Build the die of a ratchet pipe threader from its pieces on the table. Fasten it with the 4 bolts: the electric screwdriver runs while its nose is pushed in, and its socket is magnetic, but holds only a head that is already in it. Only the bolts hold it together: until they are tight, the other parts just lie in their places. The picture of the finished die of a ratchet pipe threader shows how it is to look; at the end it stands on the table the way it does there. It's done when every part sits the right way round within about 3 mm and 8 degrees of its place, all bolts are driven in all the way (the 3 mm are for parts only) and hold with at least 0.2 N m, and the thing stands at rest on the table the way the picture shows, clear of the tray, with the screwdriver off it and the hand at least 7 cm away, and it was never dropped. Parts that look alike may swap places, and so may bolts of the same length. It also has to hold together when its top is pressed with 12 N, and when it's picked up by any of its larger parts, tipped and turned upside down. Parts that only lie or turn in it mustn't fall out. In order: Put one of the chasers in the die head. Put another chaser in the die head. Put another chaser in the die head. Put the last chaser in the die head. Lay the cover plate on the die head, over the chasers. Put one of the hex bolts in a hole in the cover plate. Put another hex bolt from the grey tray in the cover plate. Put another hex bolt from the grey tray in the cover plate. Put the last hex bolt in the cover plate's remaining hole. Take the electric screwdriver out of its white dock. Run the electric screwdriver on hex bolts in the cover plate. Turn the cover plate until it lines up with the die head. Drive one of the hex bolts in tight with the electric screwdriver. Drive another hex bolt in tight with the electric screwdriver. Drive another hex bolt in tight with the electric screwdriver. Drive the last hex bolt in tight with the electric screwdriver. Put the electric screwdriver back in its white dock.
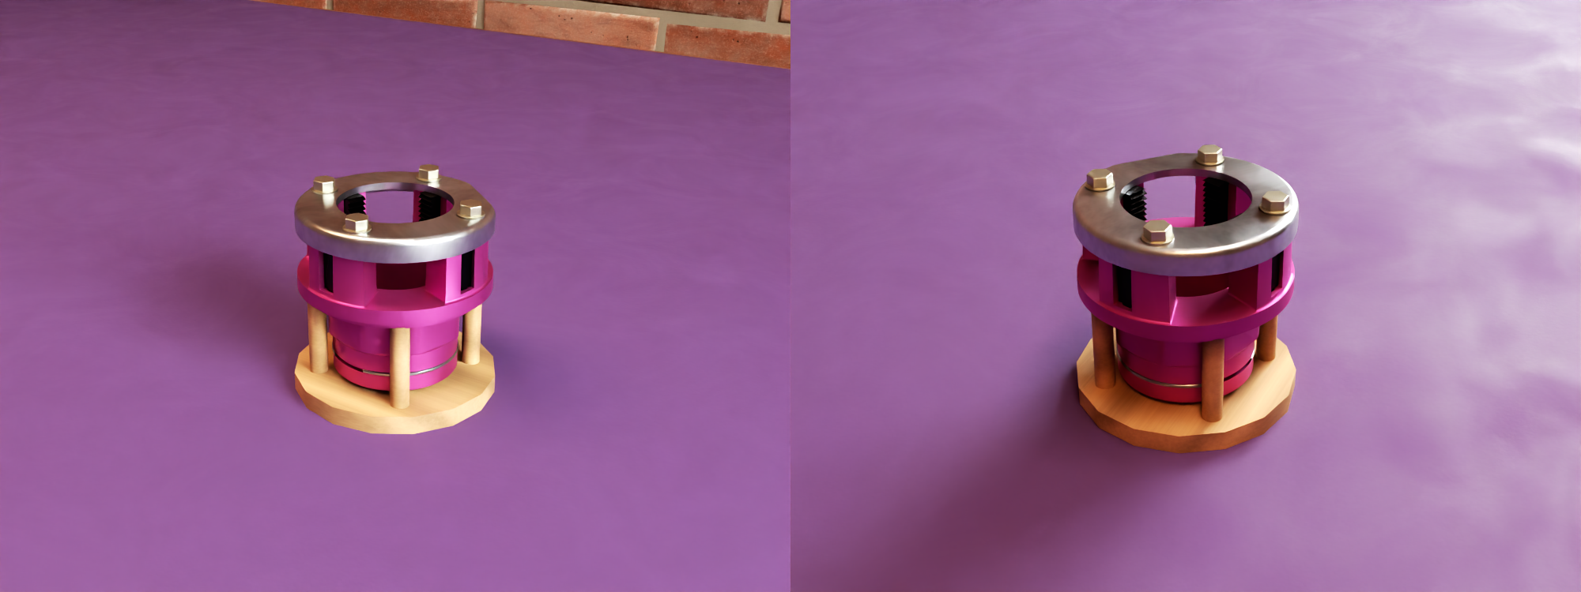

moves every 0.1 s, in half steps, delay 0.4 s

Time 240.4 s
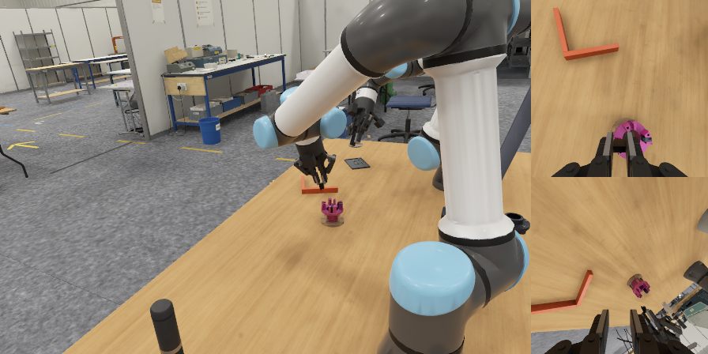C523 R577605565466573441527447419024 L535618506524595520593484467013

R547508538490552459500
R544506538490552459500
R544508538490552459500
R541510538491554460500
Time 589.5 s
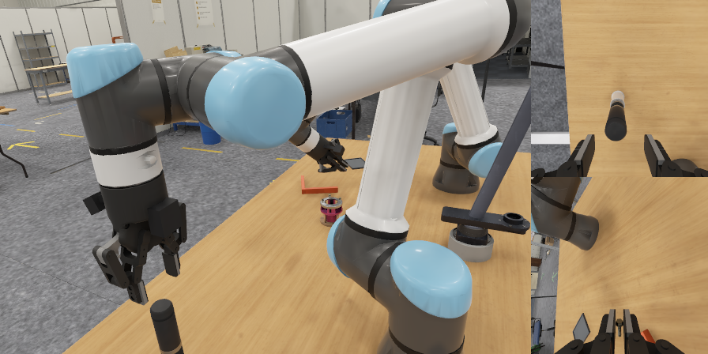C523 R557618532571565528461569438008 L457582352500600500549500587056

R474498438454468464500
R471498432454472464500
R471500430457476466500
R471504432464480471500
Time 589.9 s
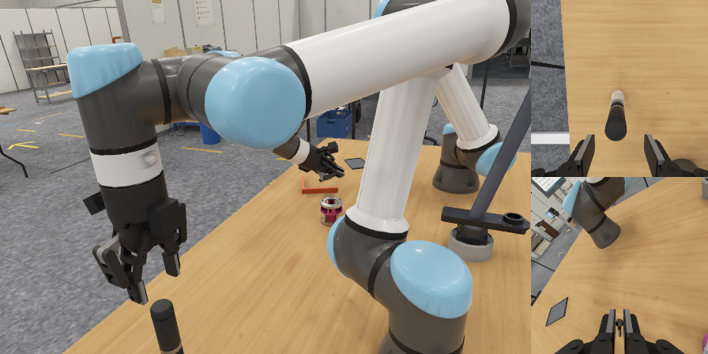C523 R552617520579554530499550413008 L457582352500600500549500587056

R473510439473484476500
R477518449480492483500
R484522462489496489500
R491524477
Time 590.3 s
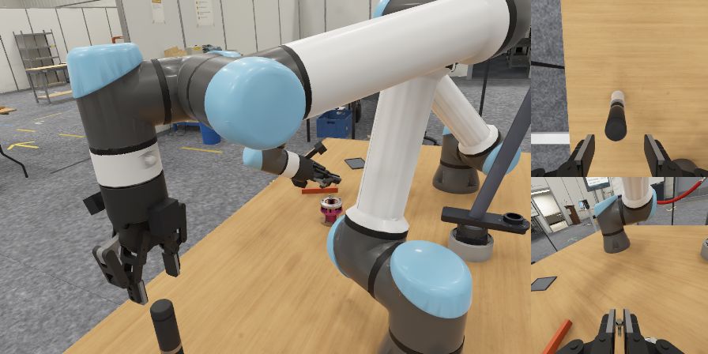C523 R546617505584543532528516405008 L457582352500600500549500587056

R497518489
hold
hold
R499502501
